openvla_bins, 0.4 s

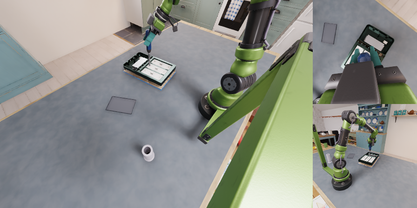R -53 -341 602, -56 50 66, -14 -85 52, 31. Camera 533, 0 -55 -84

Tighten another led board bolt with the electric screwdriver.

128 128 128 128 128 128 0
